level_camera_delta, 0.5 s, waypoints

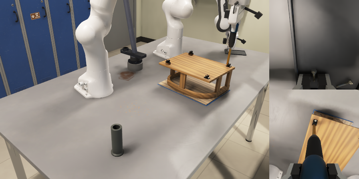R 479 289 1159, 2 100 -2, -50 -1 -87, 34. L 720 604 1765, 0 100 0, -20 0 -98, 10. Camera 620, 0 47 88, 100 0 0

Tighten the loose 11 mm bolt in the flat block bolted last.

R500507500500500500466
